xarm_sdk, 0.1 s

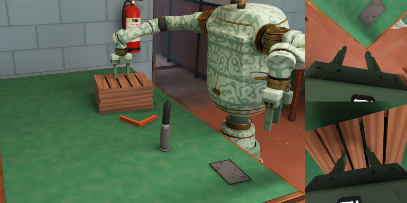R 458 -463 154, 0 0 -100, -99 16 0, 57. L 318 529 278, 0 0 -100, -89 -46 0, 57. Base. Camera 1082 1272 741, -39 -84 -37, -91 42 2
right.set_servo_cartesian([458.2, -463.1, 154.2, 179.9, 0.2, -99.4])
right.set_gripper_position(442)
left.set_servo_cartesian([317.6, 528.6, 277.5, 180.0, 0.3, -62.9])
left.set_gripper_position(439)
base.move(0.0, 0.0, 0.0)

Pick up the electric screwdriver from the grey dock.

right.set_servo_cartesian([457.8, -461.8, 164.8, 179.9, 0.2, -99.4])
left.set_servo_cartesian([317.6, 528.7, 277.5, 180.0, 0.2, -62.9])
